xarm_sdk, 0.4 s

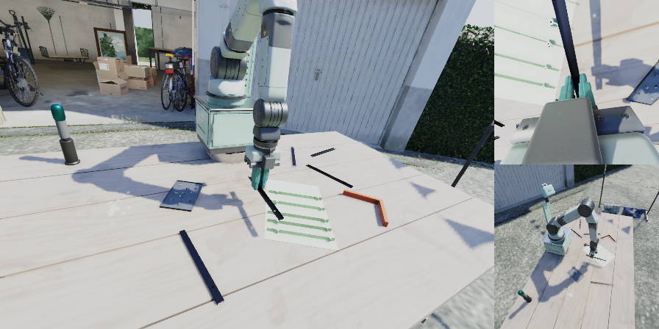R 373 -54 79, 0 0 -100, -7 -100 0, 14. Camera 861 -373 451, -77 43 -47, 43 90 11
arm.set_servo_cartesian([372.9, -54.2, 79.0, 179.8, 0.1, -4.2])
arm.set_gripper_position(123)

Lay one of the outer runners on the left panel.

arm.set_servo_cartesian([363.0, 17.0, 72.6, 180.1, 0.1, 21.4])
arm.set_gripper_position(93)
